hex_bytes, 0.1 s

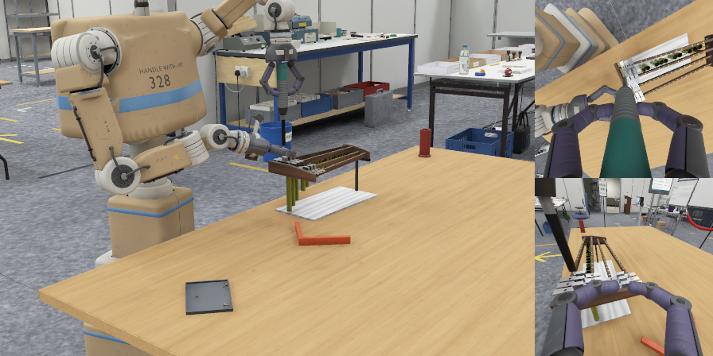R 55 443 1824, 85 31 43, 46 -3 -89, 10, tips 0 -14 130, 0 13 130. L 34 301 1902, 1 100 -4, 90 1 43, 24, tips 0 22 130, 0 -18 131. Base. Camera 640, -1 27 96, 100 3 0

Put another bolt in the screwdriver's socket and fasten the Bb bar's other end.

7BB7F686D7B87A6829EB580080080080080080087F8898368157EC68DEE9800800800800800800800800800
